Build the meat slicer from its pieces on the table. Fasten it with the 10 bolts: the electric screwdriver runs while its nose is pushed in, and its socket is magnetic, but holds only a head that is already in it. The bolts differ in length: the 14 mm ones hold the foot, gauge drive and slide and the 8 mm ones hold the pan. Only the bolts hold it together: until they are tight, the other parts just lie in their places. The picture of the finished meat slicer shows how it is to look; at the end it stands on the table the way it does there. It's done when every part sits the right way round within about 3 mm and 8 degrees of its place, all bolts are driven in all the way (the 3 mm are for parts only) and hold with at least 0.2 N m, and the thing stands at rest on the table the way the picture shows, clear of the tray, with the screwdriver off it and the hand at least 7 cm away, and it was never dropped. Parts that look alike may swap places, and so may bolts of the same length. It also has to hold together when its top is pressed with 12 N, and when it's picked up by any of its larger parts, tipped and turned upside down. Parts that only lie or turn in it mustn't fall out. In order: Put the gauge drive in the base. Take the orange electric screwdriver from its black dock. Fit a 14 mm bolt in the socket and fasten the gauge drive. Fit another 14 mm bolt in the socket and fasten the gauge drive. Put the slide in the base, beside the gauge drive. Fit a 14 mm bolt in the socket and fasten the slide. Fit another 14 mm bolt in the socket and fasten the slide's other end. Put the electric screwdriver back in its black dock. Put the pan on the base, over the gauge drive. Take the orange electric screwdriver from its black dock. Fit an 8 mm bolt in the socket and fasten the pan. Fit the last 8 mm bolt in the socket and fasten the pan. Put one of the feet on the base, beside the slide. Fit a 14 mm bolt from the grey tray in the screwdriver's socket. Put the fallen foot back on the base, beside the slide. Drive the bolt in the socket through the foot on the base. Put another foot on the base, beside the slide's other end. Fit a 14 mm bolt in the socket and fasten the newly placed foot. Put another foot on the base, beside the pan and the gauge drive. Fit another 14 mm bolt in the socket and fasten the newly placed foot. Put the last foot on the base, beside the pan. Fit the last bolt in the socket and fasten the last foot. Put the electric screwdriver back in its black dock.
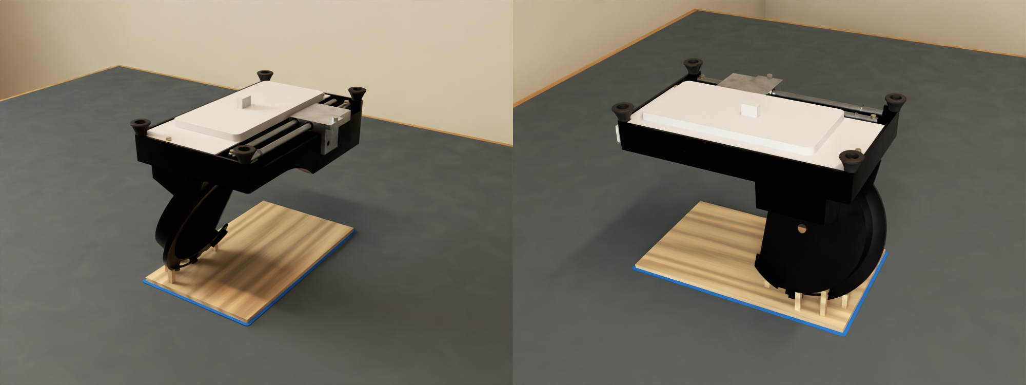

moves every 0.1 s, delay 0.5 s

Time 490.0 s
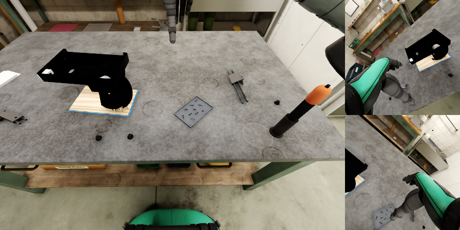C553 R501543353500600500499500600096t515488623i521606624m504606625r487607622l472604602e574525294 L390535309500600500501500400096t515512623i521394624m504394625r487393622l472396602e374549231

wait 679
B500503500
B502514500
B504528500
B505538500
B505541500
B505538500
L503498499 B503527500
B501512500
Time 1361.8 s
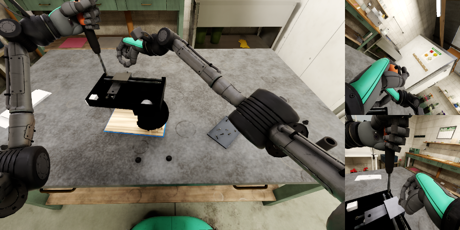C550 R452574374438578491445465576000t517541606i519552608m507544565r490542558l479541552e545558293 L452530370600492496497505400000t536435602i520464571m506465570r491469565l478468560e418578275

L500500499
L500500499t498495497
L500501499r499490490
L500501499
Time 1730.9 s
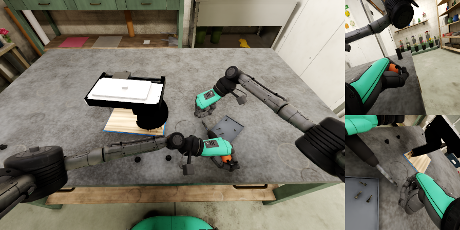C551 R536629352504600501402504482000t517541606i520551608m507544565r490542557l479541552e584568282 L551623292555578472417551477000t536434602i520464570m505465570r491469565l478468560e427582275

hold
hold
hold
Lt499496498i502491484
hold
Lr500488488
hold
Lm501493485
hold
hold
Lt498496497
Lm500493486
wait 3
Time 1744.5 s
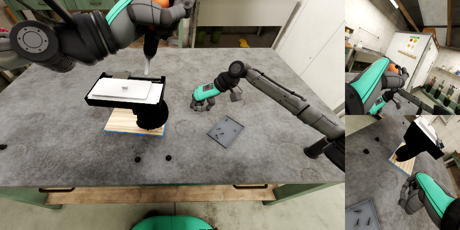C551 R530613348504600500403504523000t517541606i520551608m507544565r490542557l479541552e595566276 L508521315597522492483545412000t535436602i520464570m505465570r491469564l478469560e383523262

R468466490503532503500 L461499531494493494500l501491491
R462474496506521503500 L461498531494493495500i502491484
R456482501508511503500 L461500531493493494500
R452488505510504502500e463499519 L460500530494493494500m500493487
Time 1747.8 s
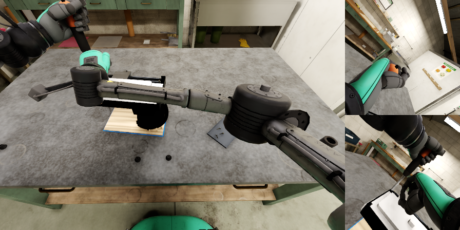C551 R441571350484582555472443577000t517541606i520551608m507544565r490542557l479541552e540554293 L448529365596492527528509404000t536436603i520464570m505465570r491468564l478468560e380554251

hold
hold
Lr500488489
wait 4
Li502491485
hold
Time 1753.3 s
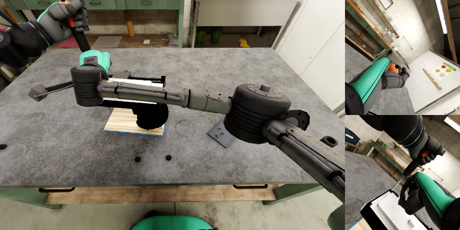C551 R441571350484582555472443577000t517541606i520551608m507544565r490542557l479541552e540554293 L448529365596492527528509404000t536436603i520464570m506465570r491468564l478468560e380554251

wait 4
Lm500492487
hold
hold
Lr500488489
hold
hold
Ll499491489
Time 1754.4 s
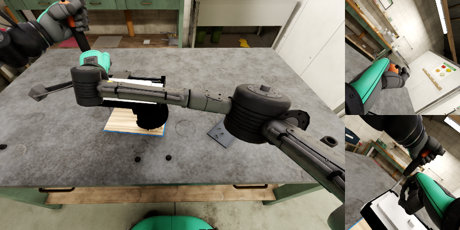C551 R441571350484582555472443577000t517541606i520551608m507544565r490542557l479541552e540554293 L448529365596492527528509404000t536436603i520464570m505465570r491468564l478468560e380554251

Lm501492487
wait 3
Lr501487490
hold
Li501490486m500492487
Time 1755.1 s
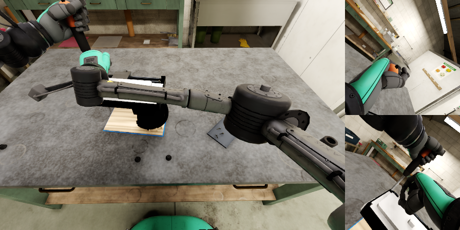C551 R441571350484582555472443577000t517541606i520551608m507544565r490542557l479541552e540554293 L448529365596492527528509404000t536436603i520464570m506465570r491469564l478469560e380554251

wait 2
Ll500490490
hold
Lr500488489
Lm499493487
hold
Li502491485
hold
Ll500491490
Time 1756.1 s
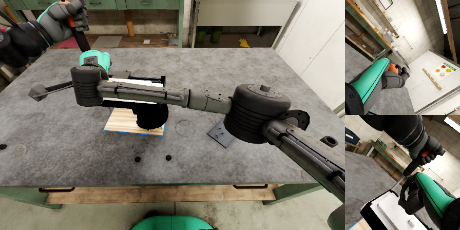C551 R441571350484582555472443577000t517541606i520551608m507544565r490542557l479541552e540554293 L448529365596492527528509404000t536436603i520463570m506465570r491468564l478468560e380554251

Lr499488490
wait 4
Lm500493487
Ll499492490
hold
Lr500488489
R502498499499500501500e502494502
R505494496496500502500
R510491493491500504500e512490505 Lm501492487l500491490
R517491490483500507500e519492506
R521494496477501511500
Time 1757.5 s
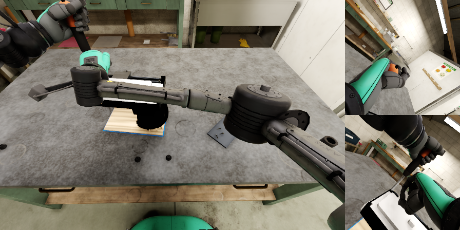C551 R441571350484582555472443577000t517541606i520551608m507544565r490542557l479541552e540554293 L448529365596492527528509404000t536436603i520464570m505465570r491468564l478468560e380554251

R521501509473501513500
R518507523471500514500
R514510536470500514500e504502500
R512512542471500514500 Lm500493487
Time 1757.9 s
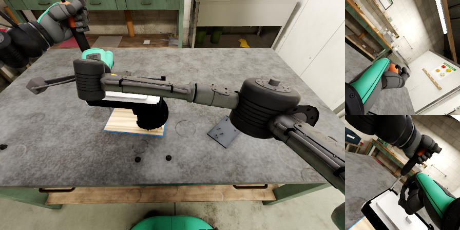C551 R444569348480586547475449583000t517541606i520551608m507544565r490542557l479541552e543551295 L448529365596492527528509404000t536436603i520464570m506465570r491468564l478468560e380554252

R512511542472501513500 Li501491485
R511510535476501511500e482486501
R508507524484500509500e486482502
R506504514491500505500 Lr501487490
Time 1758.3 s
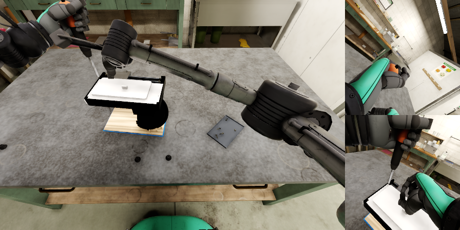C551 R451571352463592510483482597000t517541606i520551608m507544565r490542557l479541552e551553295 L448529365596492527528509404000t536436603i520464570m506465570r491468564l478468560e380554252

R503501506496501502500
Lm499493487
hold
hold
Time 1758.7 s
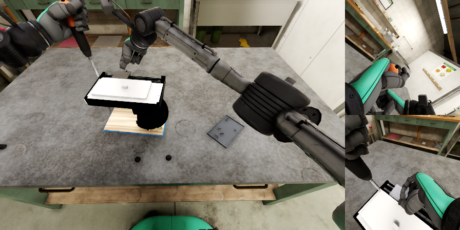C551 R455575367446581476483518597000t517541606i520551608m507544565r490542557l479541552e546550295 L448529365596492527528509404000t536436603i520464570m506465570r491468564l478468560e380554251

hold
Lr500488489
hold
Ll500491490
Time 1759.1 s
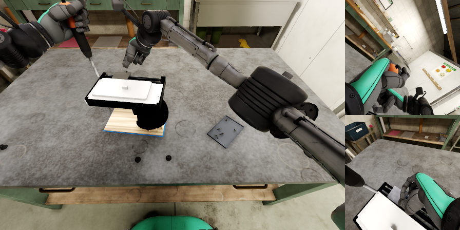C551 R456576369444578472483523596000t517541606i520551608m507544565r490542557l479541552e543547296 L448529365596492527528509404000t536436603i520464570m505465570r491468564l478468560e380554252

hold
Lm500493487
hold
Ll500492490
hold
Lr499488489
hold
Li502491484
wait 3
Lm501492487r500487490
hold
hold
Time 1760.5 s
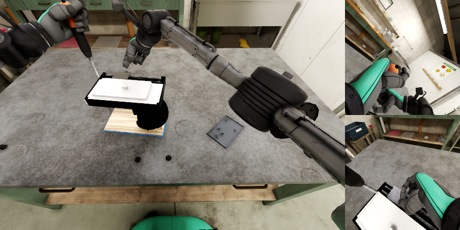C551 R456576370444578472483522596000t517541606i520551608m507544565r490542557l479541552e543547296 L448529365596492527528509404000t536436603i520464570m505465570r491469564l478468560e380554252

hold
hold
Lm500493487
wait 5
Li501491485m499493487
hold
hold
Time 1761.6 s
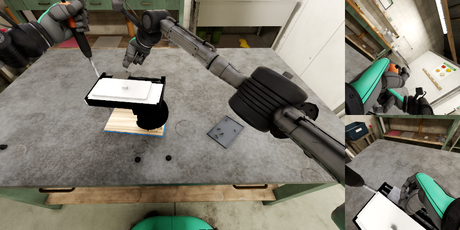C551 R456576370444578472483522596000t517541606i520551608m507544565r490542557l479541552e543547296 L448529365596492527528509404000t536436603i520464570m505465570r491468564l478468560e380554252

hold
hold
Li502491485
hold
hold
Lm500493487
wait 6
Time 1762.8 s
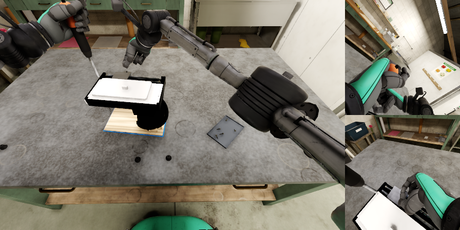C551 R456576370444578472483522596000t517541606i520551608m507544565r490542557l479541552e543547296 L448529365596492527528509404000t536436603i520464570m505465570r491468564l478468560e380554252

hold
Lr501488489
Lm501493487
hold
Ll500492491
hold
Lr500487490
hold
Li501491485m500493487
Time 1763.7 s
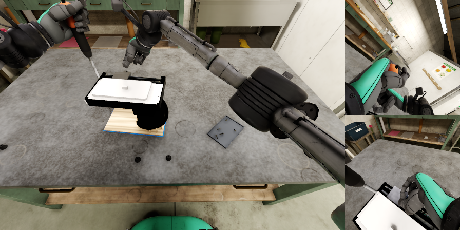C551 R456576370444578472483522596000t517541606i520551608m507544565r490542557l479541552e543547296 L448529365596492527528509404000t536436603i520464570m506465570r491469564l478468560e380554252

hold
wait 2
Lm499493487
hold
hold
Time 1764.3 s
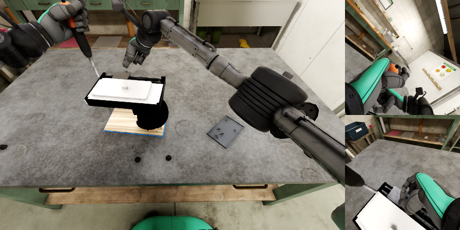C551 R456576370444578472483522596000t517541606i520551608m507544565r490542557l479541552e543547296 L448529365596492527528509404000t536436603i520464570m506465570r491468564l478468560e380554252

hold
Lr499488489
hold
hold
hold
hold
Lm500493487
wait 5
Lr500487490
Lm501493487l500492490
hold
hold
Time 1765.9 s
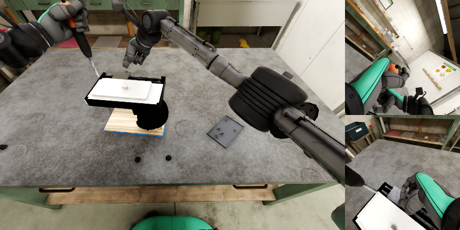C551 R456576370444578472483522596000t517541606i520551608m507544565r490542557l479541552e543547296 L448529365596492527528509404000t536436603i520464570m505465570r491468564l478468560e380554252

Li502491485
hold
hold
hold
Lm500493487
hold
hold
hold
Lm499493487r500488489
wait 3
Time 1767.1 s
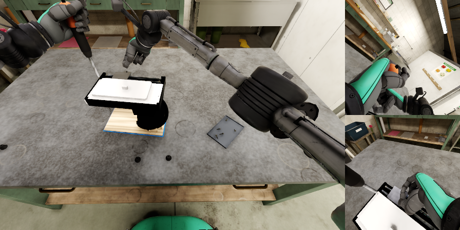C551 R456576370444578472483522596000t517541606i520551608m507544565r490542557l479541552e543547296 L448529365596492527528509404000t536436603i520464570m506465570r491468564l478468560e380554252

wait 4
Lm500493487
hold
hold
hold
Lr501487490
hold
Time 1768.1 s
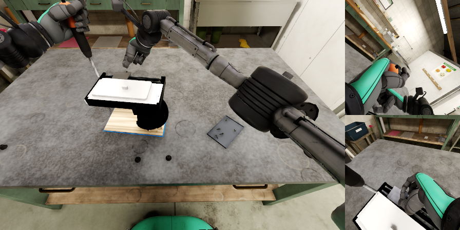C551 R456576370444578472483522596000t517541606i520551608m507544565r490542557l479541552e543547296 L448529365596492527528509404000t536436603i520464570m505465570r491469564l478468560e380554252

hold
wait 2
Li501490486
Lr500487490
Lm501493487
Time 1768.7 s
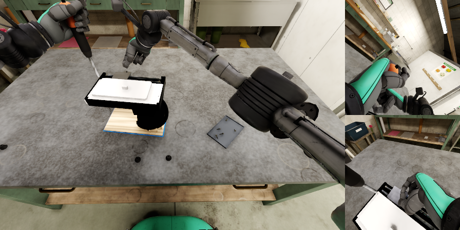C551 R456576370444578472483522596000t517541606i520551608m507544565r490542557l479541552e543547296 L448529365596492527528509404000t536436603i520464570m505465570r491468564l478468560e380554252

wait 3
L501500498
L501501497m500493487r499488489
L500502498
L500501498
L500500499i502491485
hold
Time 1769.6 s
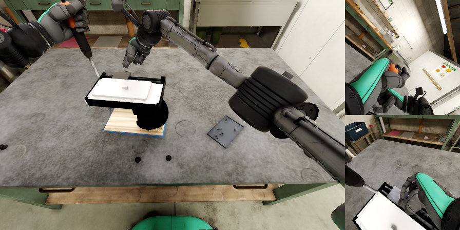C551 R456576370444578472483522596000t517541606i520551608m507544565r490542557l479541552e543547296 L448529365596492527528509404000t536436603i520464570m506465570r491468564l478468560e380554251

hold
Lm499493487
hold
hold
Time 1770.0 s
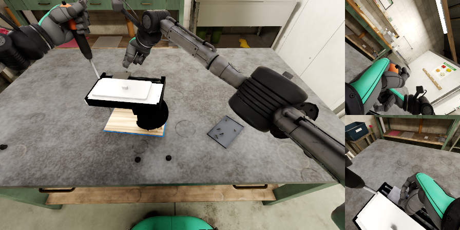C551 R456576370444578472483522596000t517541606i520551608m507544565r490542557l479541552e543547296 L448530364596492527528509404000t536436603i520464570m506465570r491468564l478468560e380555251

hold
hold
Li501491485
Lr500487490
hold
Lm500493487
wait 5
Ll500492491
Lm501493487
hold
Li502491485
hold
hold
hold
Lm500493487
L500500499
hold
L501500499
L501501499
Lm499493487l500492490
L500501499
hold
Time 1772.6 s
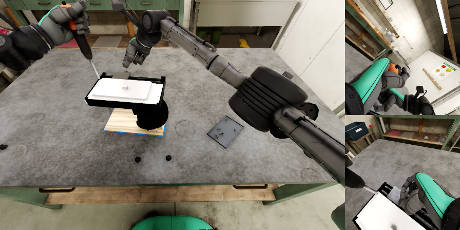C551 R456576370444578472483522596000t517541606i520551608m507544565r490542557l479541552e543547296 L448531365596492527528509404000t536436603i520464570m506465570r491468564l478468560e380555251

L500501499
Lr501488489
hold
L500499499
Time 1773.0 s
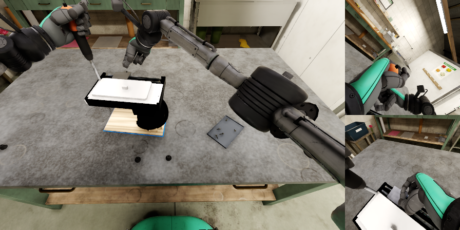C551 R456576370444578472483522596000t517541606i520551608m507544565r490542557l479541552e543547296 L448531365596492527528509404000t536436603i520464570m506465570r491468564l478468560e380556251

L500500499
L500501499m500493487
hold
L500501500r500487489
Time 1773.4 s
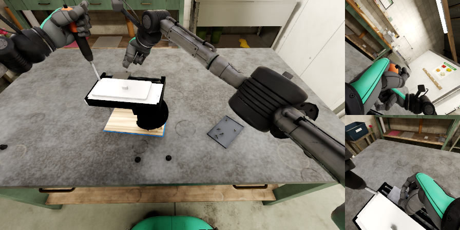C551 R456576369444578472483522596000t517541606i520551608m507544565r490542557l479541552e543547296 L448532364596492527528509404000t536436603i520464570m505465570r491468564l478468560e381556251

Li501491485
hold
hold
L500501500
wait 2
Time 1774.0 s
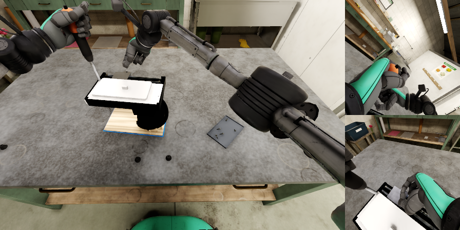C551 R456576370444578472483522596000t517541606i520551608m507544565r490542557l479541552e543547296 L448533365596492527528509404000t536436603i520464570m505465570r491468564l478468560e381557251

Lr499487490
hold
Le515533502
hold
Li501491484
hold
Lm501493487
hold
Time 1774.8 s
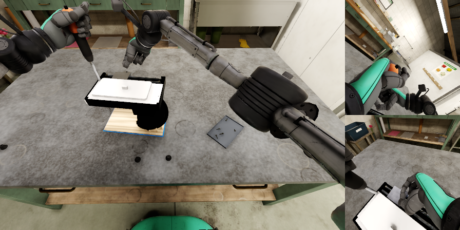C551 R456576370444578472483522596000t517541606i520551608m507544565r490542557l479541552e543547296 L448533365596492527528509404000t536436603i520464570m505465570r491468564l478468560e381557251

L500501500
hold
Li502491485
Lm500493487
